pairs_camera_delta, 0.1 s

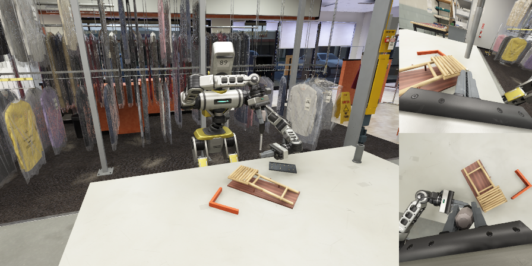R 322 -61 1102, 26 96 3, -78 23 -58, 27. L 337 120 1184, -96 23 -17, -24 -32 92, 2. Base. Camera 630, -2 -94 -34

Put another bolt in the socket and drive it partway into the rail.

R: position x=+7 y=-2 z=+9 rotation rx=-0.1 ry=+0.0 rz=-0.1 grip=-27 | L: position x=+1 y=-2 z=+2 rotation rx=+0.1 ry=+0.4 rz=+0.4 grip=+1 | base forward=+0 left=+0 turn_left=+0.0
